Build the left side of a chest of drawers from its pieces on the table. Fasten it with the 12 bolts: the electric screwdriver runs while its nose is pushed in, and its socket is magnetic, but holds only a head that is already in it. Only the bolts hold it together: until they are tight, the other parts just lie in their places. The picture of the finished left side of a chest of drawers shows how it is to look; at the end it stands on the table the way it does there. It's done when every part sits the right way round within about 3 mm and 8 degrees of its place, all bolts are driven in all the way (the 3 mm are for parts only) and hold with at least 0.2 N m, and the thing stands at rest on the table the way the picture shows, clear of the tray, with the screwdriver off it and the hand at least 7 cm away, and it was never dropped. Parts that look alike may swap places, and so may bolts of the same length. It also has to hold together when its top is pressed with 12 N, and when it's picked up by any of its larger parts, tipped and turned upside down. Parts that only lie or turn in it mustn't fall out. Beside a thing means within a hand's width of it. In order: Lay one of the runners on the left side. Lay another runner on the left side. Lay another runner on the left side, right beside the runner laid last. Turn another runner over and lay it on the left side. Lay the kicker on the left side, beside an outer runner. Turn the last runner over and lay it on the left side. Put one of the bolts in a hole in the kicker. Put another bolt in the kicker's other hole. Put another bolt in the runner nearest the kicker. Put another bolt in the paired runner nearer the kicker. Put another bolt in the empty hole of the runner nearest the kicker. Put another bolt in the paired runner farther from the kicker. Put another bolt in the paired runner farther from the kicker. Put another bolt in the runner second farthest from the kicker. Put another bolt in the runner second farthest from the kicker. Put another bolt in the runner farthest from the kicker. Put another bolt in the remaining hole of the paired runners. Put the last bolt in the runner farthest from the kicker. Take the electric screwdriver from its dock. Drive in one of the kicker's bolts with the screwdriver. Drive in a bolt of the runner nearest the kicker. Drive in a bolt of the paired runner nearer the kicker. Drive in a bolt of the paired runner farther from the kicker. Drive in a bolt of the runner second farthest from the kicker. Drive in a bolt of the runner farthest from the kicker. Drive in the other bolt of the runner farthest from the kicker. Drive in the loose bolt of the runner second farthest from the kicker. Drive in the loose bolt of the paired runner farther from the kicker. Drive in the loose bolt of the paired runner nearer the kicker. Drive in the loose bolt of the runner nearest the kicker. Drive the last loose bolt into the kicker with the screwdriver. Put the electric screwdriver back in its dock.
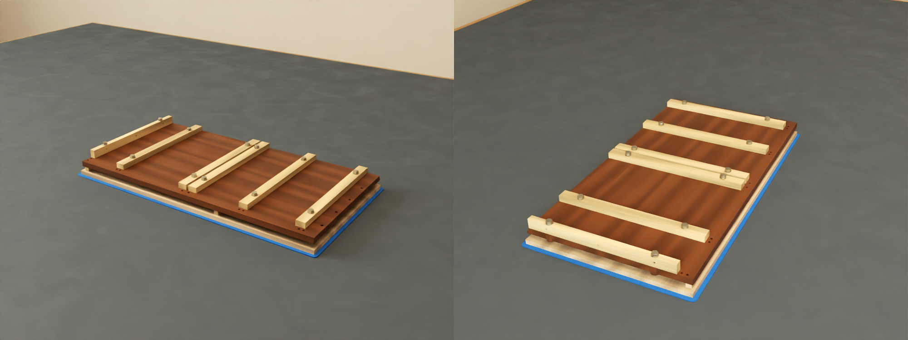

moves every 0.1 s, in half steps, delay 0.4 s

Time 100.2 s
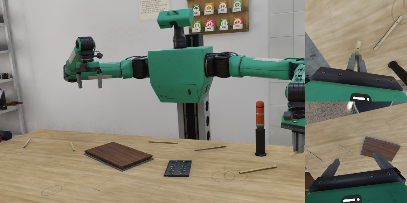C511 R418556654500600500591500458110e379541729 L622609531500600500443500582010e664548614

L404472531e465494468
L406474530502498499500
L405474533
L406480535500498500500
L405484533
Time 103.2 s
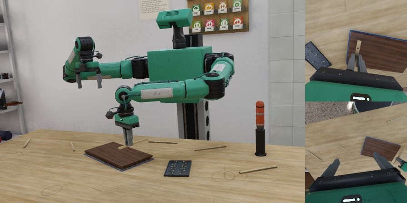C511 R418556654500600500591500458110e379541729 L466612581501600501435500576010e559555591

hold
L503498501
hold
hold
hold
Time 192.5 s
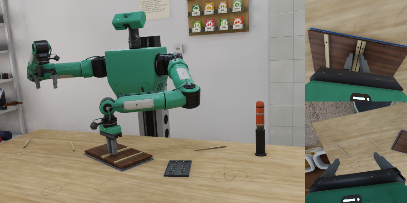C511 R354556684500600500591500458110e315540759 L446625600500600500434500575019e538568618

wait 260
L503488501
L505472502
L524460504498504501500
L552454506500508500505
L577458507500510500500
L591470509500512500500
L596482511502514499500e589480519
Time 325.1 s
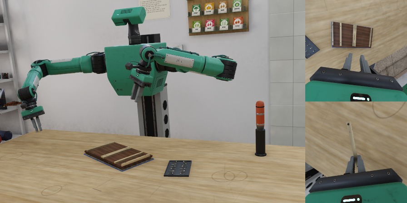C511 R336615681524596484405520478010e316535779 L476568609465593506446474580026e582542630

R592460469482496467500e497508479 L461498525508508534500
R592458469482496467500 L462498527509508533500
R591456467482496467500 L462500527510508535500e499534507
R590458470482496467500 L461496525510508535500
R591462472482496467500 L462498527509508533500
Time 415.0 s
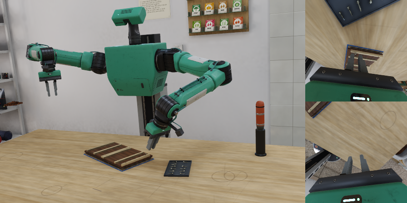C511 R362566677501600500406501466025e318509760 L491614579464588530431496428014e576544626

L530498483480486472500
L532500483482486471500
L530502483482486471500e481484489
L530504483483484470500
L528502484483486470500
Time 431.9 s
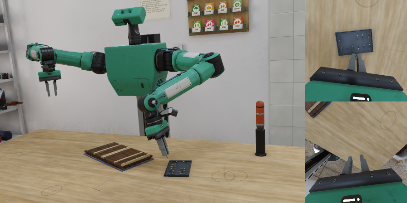C511 R362566677501600500406501466025e318509760 L505616562522597488453500412007e565535620

L455494508518514529500
L453496509518512527500
L453494509518512527500
L456496510520514528500
L458498509520514528500e469522491
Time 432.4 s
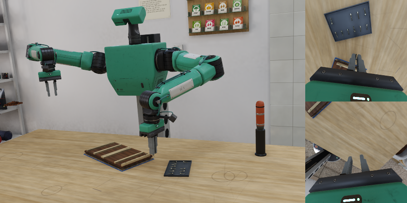C511 R362566677501600500406501466025e318508760 L492614563494600503443499418007e565538621

L458498509519512526500
L458498509520512524500
L457502512523512524500
L459510511523512524500
L462516509521512521500
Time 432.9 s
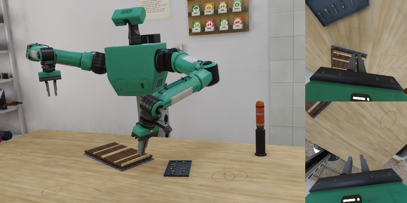C511 R362566677501600500406501466025e318509760 L479614565470592524433498425007e560544619

L470520508516510515500
L481520507510506511500
L494512505504502505500
hold
hold
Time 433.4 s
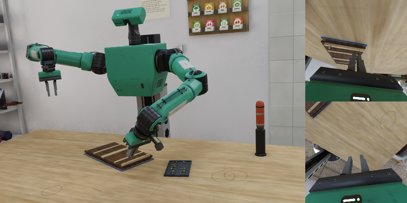C511 R362566677501600500406501466025e318509760 L468616567456577546426497433007e547553617

hold
hold
hold
hold
hold
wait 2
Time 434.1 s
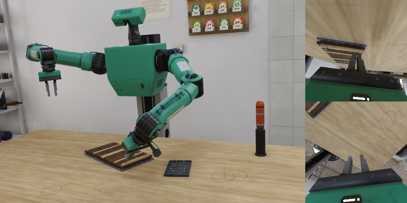C511 R362566677501600500406501466025e318509760 L466619568454574549425497434007e542557617

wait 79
L499498503
L496502500
L493506499498502501500
L494508501
L497508499
L500506500
L501502502
L501500502
hold
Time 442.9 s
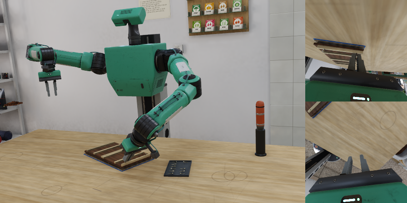C511 R362566677501600500406501466025e318509760 L465621567455574549424497435007e540557617

hold
hold
hold
hold
hold
hold
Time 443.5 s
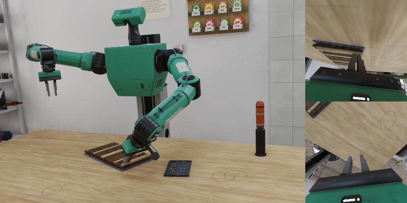C511 R362566677501600500406501466025e318509760 L465622567455574549424497435007e539558617

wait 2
L502498504
L502500504
L502506504498500501500
L501508502
L503506501
hold
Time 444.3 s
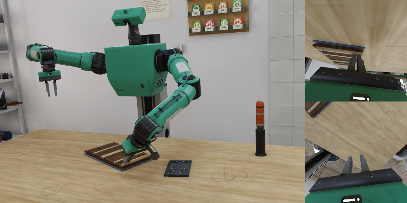C511 R362566677501600500406501466025e318509760 L465622567455574549424497435007e539558617

L501500502
hold
L502498504
hold
L502500504
L499500503
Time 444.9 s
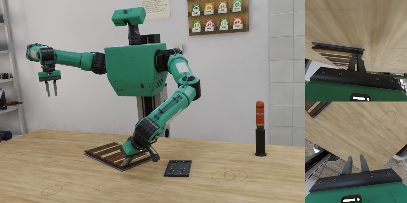C511 R362566677501600500406501466025e318509760 L465624567454575548424496435007e539559617

L499498503
L499498503
L500498500
L501498502
L503498501
L504498503
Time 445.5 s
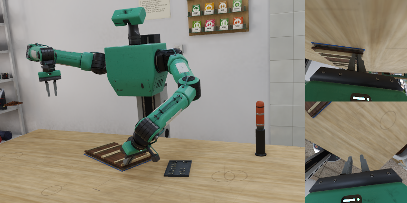C511 R362566677501600500406501466025e318509760 L465624567454575548424496435007e539559617

hold
hold
hold
hold
hold
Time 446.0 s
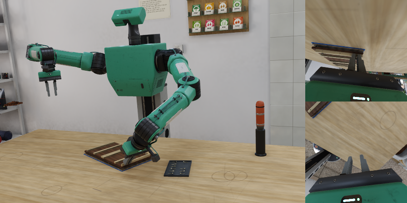C511 R362566677501600500406501466025e318509760 L465624567454575548424496435007e539559617

L501498502
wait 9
L501498502500500500514
L501498502500500500507
hold
hold
hold
hold
hold
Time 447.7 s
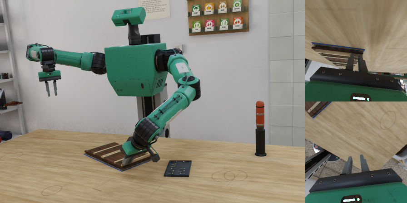C511 R362566677501600500406501466025e318509760 L465624567454575548424496435014e539559617

hold
hold
hold
hold
hold
hold
hold
hold
L500498504
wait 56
L504486500
L509470496500498500500e503480496
L518460496492494493500
L531458500484490485500
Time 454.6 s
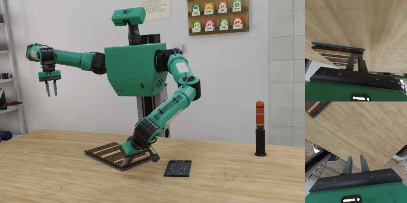C511 R362566677501600500406501466025e318509760 L465624567454575548424496435014e539559617

L540468505480488481500
L543480506478486477500
L542486504477486476500
L546490502479486475500
L546494502479486475500
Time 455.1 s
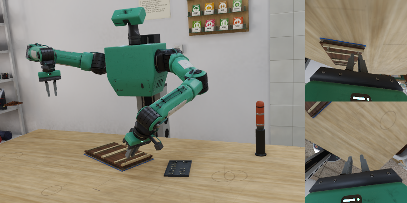C511 R362566677501600500406501466025e318509760 L470616566458581540428496431014e547553617

L545496505479486475500
L545498505481486474500
L546500504482486471500
L547502506482486471500e510474502
Re500496496 L547502506482486471500
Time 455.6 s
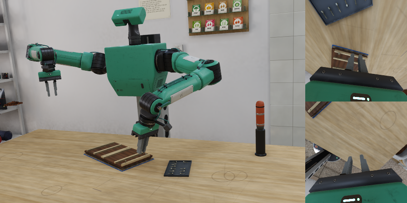C511 R362566677501600500406501466025e318509760 L480613567473595518436497423014e562543620

L548500508483486470500e503484501
L548500508483486470500
L550508507485486469500
L549504505485484469500
L548506508487484469500
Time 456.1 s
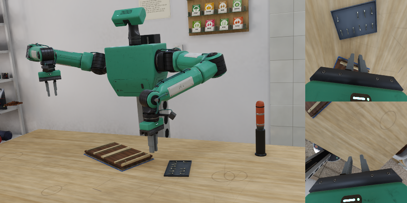C511 R362566677501600501406501466025e318509760 L493614568499600498446498416014e568535622

L548508508487486469500
L548510508489486468500
L547512510490486469500e475500490
L550518511491486469500
L552524510491486469500
